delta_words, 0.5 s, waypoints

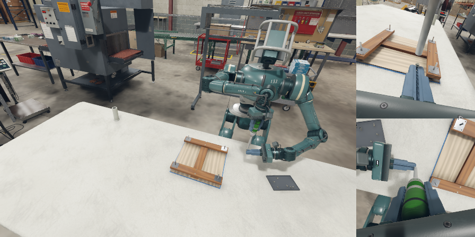R 427 543 724, 0 100 -1, -99 0 -17, 31. L 439 715 723, -94 23 27, 27 0 96, 2. Base. Camera 1595, 2 56 82, 100 -4 0

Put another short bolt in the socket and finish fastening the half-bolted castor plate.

R right 1 down 8 near 2 tipaway 0 close 31 L right 0 close 1 B500500500
